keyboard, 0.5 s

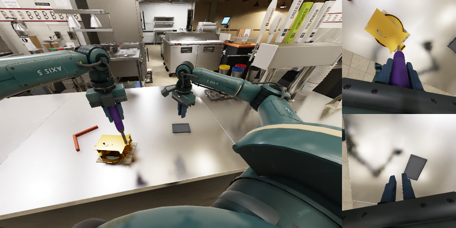R 53 346 444, 0 100 0, -56 0 83, 14. L -211 282 341, 0 100 -1, 91 0 41, 30. Base. Head -34 38. Camera 527, 0 61 79, 100 0 0

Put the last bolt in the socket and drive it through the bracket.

L> a1 f2 x15
